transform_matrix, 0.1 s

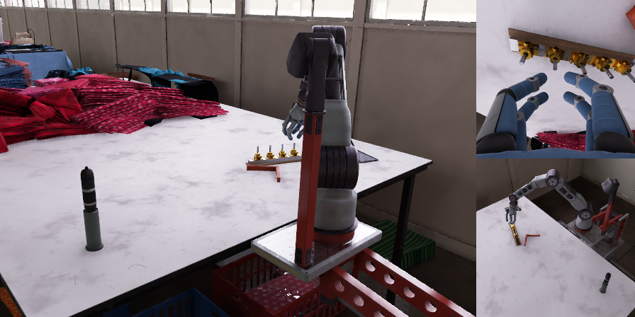R 847 -433 117, 35 -3 -94, 12 99 1, 26, tips 18 -20 146, 18 21 147, -18 21 146, -18 -21 146. Base. Camera -368 961 635, 71 -63 -33, -66 -75 2
matrix: -0.929 0.117 0.352 0.847 0.113 0.993 -0.034 -0.433 -0.354 0.008 -0.935 0.117; gripper: 0.026; thumb: 0.018 -0.020 0.146; index: 0.018 0.021 0.147; middle: -0.018 0.021 0.146; ring: -0.018 -0.021 0.146
base: 0.000 0.000 0.000

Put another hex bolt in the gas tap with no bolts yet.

matrix: -0.928 0.117 0.353 0.847 0.112 0.993 -0.034 -0.433 -0.354 0.008 -0.935 0.120; gripper: 0.025
